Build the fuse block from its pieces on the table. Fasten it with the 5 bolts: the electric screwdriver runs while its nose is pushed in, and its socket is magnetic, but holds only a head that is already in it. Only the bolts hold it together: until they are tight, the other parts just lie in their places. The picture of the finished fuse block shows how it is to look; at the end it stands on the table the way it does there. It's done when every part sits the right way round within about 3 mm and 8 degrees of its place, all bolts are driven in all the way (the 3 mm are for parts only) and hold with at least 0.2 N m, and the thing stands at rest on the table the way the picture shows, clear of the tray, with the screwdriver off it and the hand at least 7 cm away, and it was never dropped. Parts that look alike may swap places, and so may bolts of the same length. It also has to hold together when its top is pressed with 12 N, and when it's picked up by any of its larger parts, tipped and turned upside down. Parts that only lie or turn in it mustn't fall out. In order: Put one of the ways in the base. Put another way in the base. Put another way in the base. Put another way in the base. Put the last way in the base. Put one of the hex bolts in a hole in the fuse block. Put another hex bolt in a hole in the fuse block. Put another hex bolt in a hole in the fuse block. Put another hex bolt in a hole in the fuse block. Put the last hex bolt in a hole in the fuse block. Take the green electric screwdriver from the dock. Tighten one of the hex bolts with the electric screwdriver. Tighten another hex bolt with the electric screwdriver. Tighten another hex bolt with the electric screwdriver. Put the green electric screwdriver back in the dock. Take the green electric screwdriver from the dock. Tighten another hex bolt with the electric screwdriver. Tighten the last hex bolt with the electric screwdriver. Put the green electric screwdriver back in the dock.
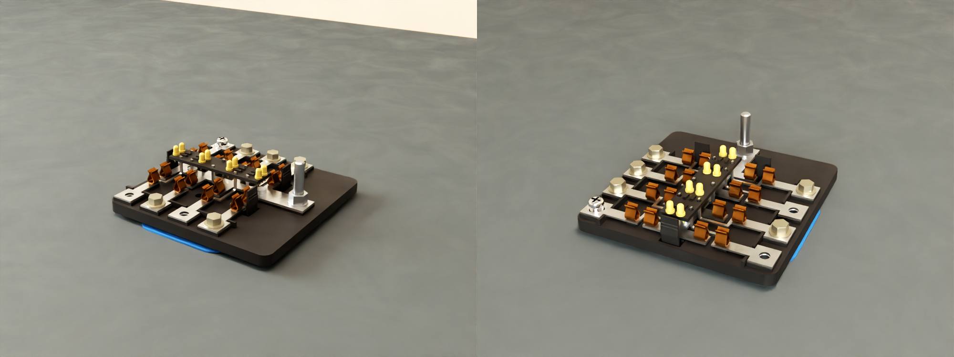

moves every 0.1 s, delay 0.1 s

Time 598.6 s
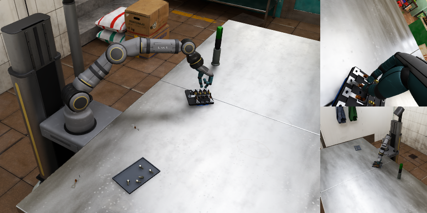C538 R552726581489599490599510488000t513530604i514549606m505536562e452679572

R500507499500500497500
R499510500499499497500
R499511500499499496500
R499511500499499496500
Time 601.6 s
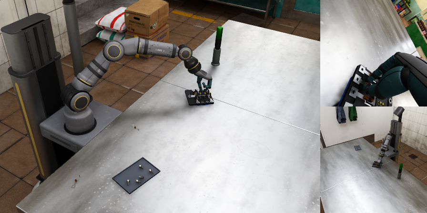C538 R552732581496599489599503489000t513530604i514549606m505536562e449677574

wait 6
Rt500505500i501494499
hold
Ri500494499
Rt500502499i500498499
Rm500500499
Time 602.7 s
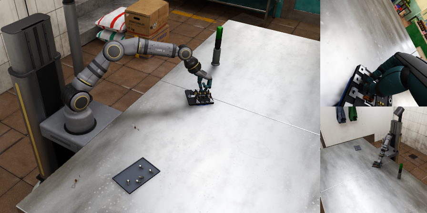C538 R552731581496599489599503489000t513532605i514546606m505536562e449677574

Rt500503499i500498499m500500498
hold
Rt500502500
Rm500500499
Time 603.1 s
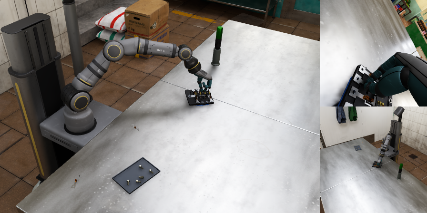C538 R552732581496599489599503489000t513534604i514544605m505536561e449677574

hold
Ri500498500
R500498499
R500496499
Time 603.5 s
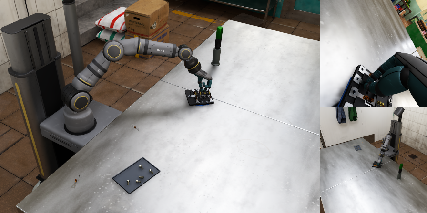C538 R552732581496599489599503489000t513534605i514544605m505536560e449677574

R500495499
R500494499
R499495499
R499496499
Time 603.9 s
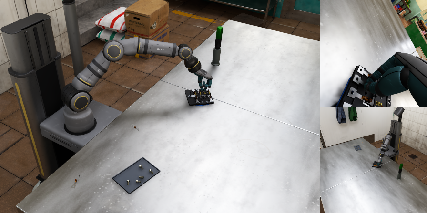C538 R552730581496599489599503489000t513534605i514544605m505536560e449677574

hold
hold
hold
hold
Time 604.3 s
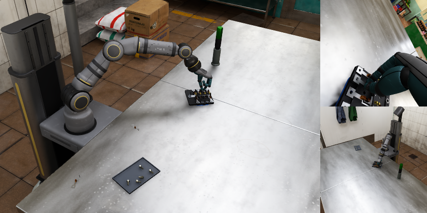C538 R552730581496599489599503489000t513534605i514544605m505536560e449676574

hold
R500498499
R500493499
R500488499
R500486499
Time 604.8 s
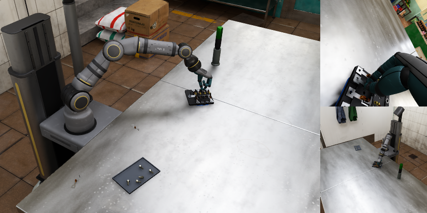C538 R552729581496599489599503489000t513534605i514544605m505536560e449676574

R500487499
hold
hold
hold
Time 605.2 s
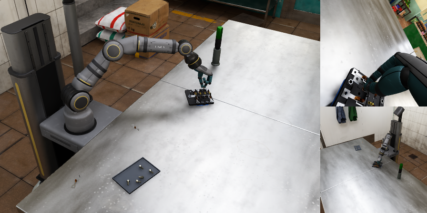C538 R552725581496599489599503489000t513534605i514544605m505536560e449676573

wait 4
R500499499503500500500
R500499499506500500500
R500500498511500501500
R500500497515500501500
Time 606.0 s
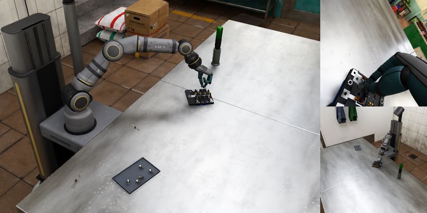C538 R552725581496600492599503489000t513534605i514544606m505536560e449676572

R500500496520500502500
R500499496523501502500
R501499496525501502500
R501500496525501502500e504496480
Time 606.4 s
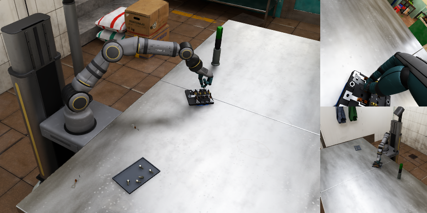C538 R552725581494599511599507490000t513534605i514544605m505536560e450673567

R501500496526500502500
R500501496525500502500
R500501497525500502500
R500500497523501502500
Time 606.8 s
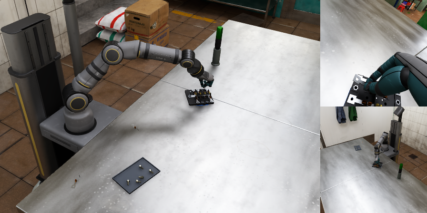C538 R552725581492592538599512492000t513534605i514544605m505536560e451672560

R500500497520501502500
R500500497516501501500
R500503498511500501500
R500504499507500500500
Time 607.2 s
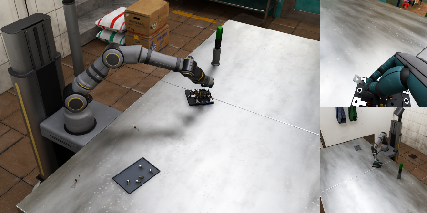C538 R552725581490581558598516494000t513534605i514544605m505536560e452672554

R499504499
hold
hold
hold
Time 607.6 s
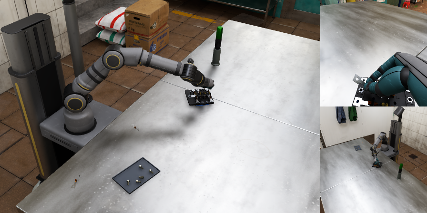C538 R552727581490577563598517495000t513534605i514544605m505536560e453672553

R500499499
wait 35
R499500499
R499501499501499499500
R499502498502498497500
R499502498503497496500
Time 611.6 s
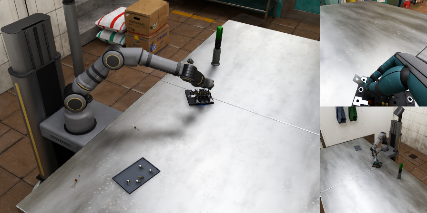C538 R552727581490577563599516496000t513534605i514544605m505536560e453672552

R499502498504496496500
R499501498504496496500
R499502498503496496500
R499502498503497496500
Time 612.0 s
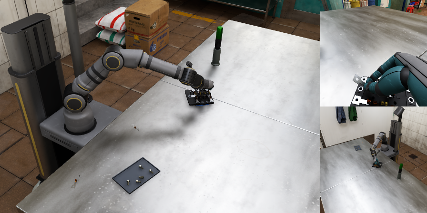C538 R552728581491575566599512500000t513534605i514544605m505536560e453672550

R499503498503497497500
R499504499502498498500
R500504499
R500502498
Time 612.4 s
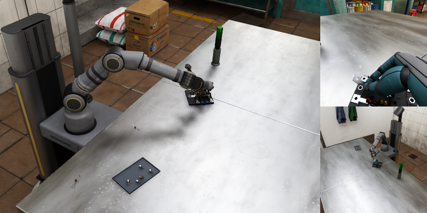C538 R552729581491573567600508504000t513534605i514544605m505536560e454673549

hold
R500499497499500500500
R500499496497500499500
R500499495495500499500
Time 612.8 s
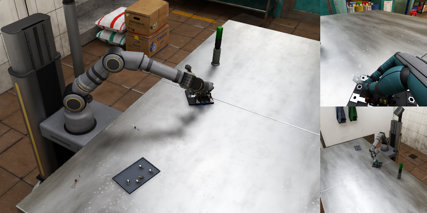C538 R552729580491574567600508504000t513534605i514544605m505536560e454673548

R500499496494500499500
R500499498493500499500
R500499500491500499500
R499500501488500498500
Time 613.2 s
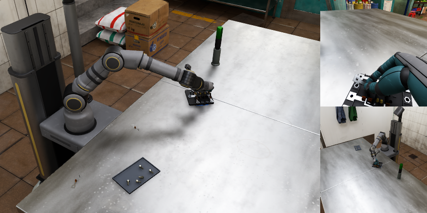C538 R552729579492579561600507503000t513534605i514544605m505536560e453672550

R499500503484500498500
R499500503481500498500
R499500504479500498500
R499501504479500497500
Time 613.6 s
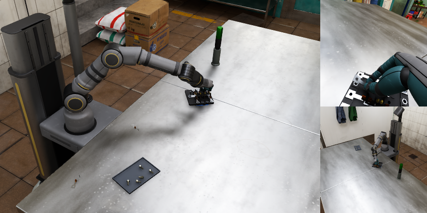C538 R552730580494588547600506502000t513534605i514544605m505536560e452671553

R499500504479500497500
R499501503480500497500
R499500503483500498500
R499501502486500498500
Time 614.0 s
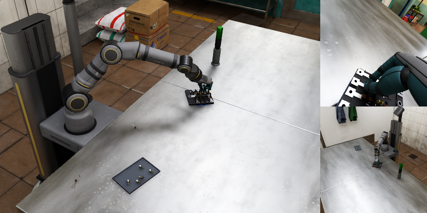C538 R552731580497597524600502501000t513534604i514543605m505536560e449671561

R500501502489500499500
R500501501492500499500
hold
hold
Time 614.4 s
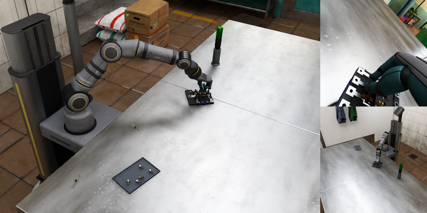C538 R552731581499599513600501501000t513535604i514543605m505536560e448671565

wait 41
Rt500499500i500501500
Rt500498500i500502500
Rt500497500i500503500
Rt500497500i499503500
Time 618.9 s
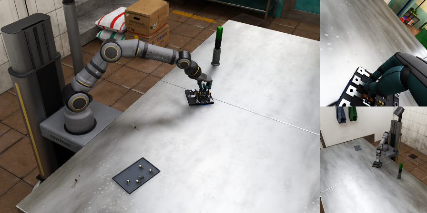C538 R552731581499599513600501501000t513534604i514543605m505536560e448671565

Rt500497500i499504500m500500501
Rm500500502
hold
Ri500502500
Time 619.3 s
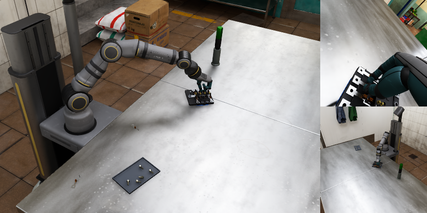C538 R552731581499599513600501501000t513530604i513548605m505536561e448671565

Rm500500501
hold
hold
hold
hold
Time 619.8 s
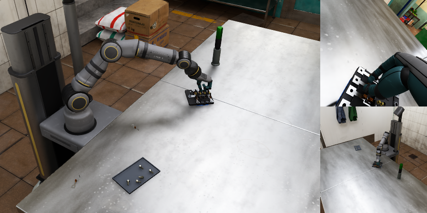C538 R552731581499599513600501501000t513530604i514549605m505536562e448671565

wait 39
R500499500498499500500
R500499500497498500500
R500500500496497501500
R500500500496496501500
R500500499496496501500
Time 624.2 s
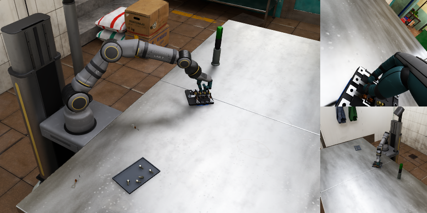C538 R552731581498600510600502503000t513530604i514549605m505536562e449672565

R500499499496496501500
R500499499496497501500
R500499500496497501500
R500500500496497501500
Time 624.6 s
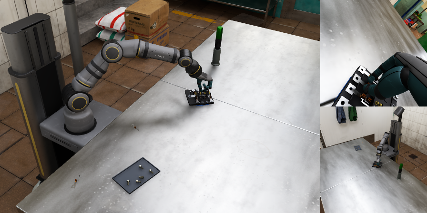C538 R552731581496600504600503508000t513530604i514549605m505536562e450673566

R500500500496496501500
R500500500496496501500
R499499500496497500500
hold
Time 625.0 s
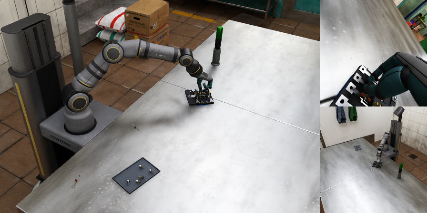C538 R552731581495600499599505512000t513530604i514549605m505536562e450674566

hold
hold
R500500499
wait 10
Rt500505500i500497500
hold
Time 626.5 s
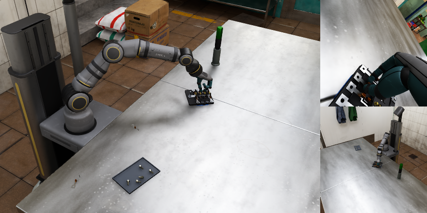C538 R552731581496600498599504512000t513530604i514549605m505536562e450673566

Ri500497500
Rt500501500i500499500
Rt500501499m500500499
hold
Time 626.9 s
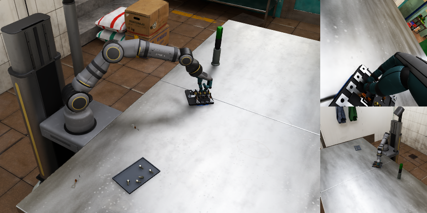C538 R552731581496600498599504512000t512533605i513548606m505536562e450673566

Rm500500498
Rt500503499i500498499
hold
hold
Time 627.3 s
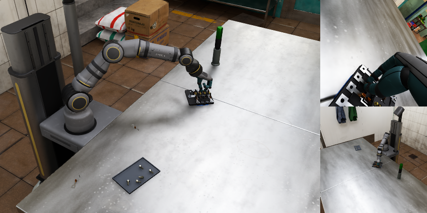C538 R552731581496600498599504512000t512533604i513547605m505537561e450673566

hold
hold
hold
hold
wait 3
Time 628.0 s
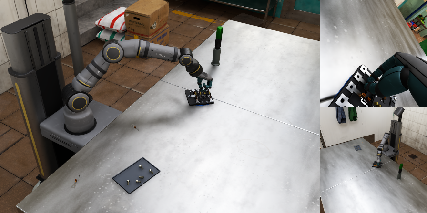C538 R552731581496600498599504512000t512534604i514547605m505536560e450673566

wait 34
R500499499t500501500i500499500
R501499499t499500500i500499500
Rt500499500i500501500
hold
hold
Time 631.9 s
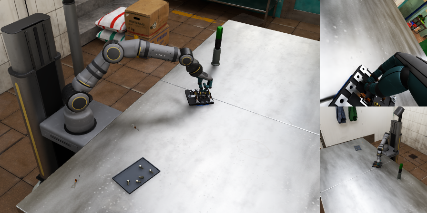C538 R552731581496600498599504512000t512533604i514547605m505536560e450674566

Rt500498500m500500501
Rt500497500
Ri500501500
Rm500500501
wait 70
R500494500
R500486500
R500475499
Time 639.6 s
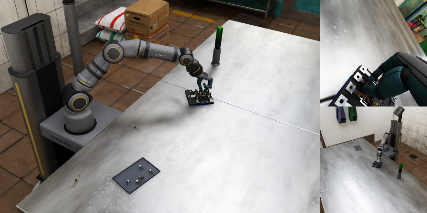C538 R552731581496600498599504512000t512530604i514549605m505536562e450674566

R498466497t500497500i499503500
R492468485501501500500t500496500i499504500
R484475470501502501500
R477486454502503501500t501498500
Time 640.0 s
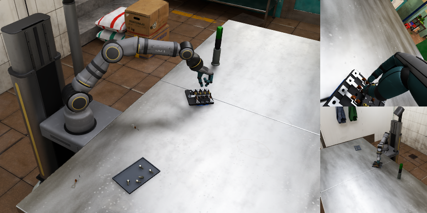C538 R552722580496600498599504512002t512528604i513550605m505536562e449672565

R472494445502504501500e473476481
R469498440502504500500
R468500438502504500500
R467500439502504500500
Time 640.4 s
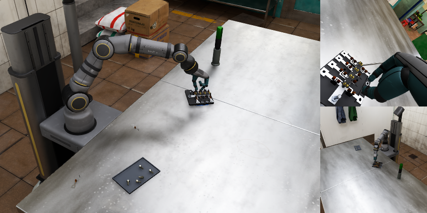C538 R544719564496600501600504508005t513527604i513552605m505537562e441665559

R465500440502504501500
R463500442502504501500
R462499443502504501500
R460499444502504501500
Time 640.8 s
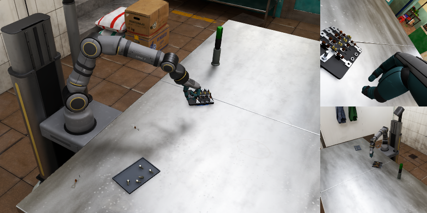C538 R533719545496600503600504504005t513527604i513552605m505537562e432659551

R459500445502504501500
R458500446502504501500
R458499446502504500500
R458499447502504500500
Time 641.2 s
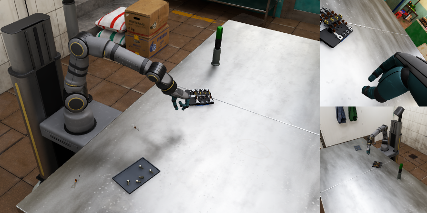C538 R520719527496600506600505499005t513527604i513552605m505537562e423656546

R456499448502504500500
R454500449502504501500
R453499450502504501500
R453500450502504501500
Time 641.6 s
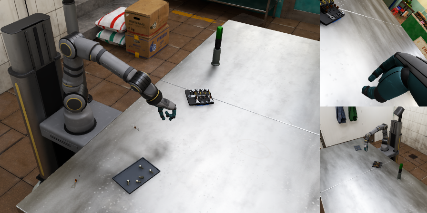C538 R504719508496600509600504494005t513527604i513552605m505537562e413655542

R453500451502504500500
R452500451502504500500
R451500453502504500500
R450501453502504500500
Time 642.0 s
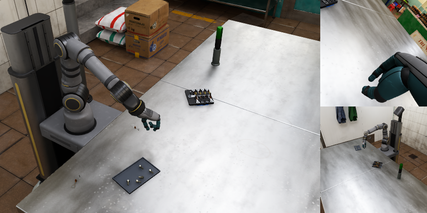C538 R491719494497599511599504490005t513527604i513552605m505537562e411655541

R450501454502504501500
R449503455502504500500
R449504456502504500500
R448505458501504500500e526505488
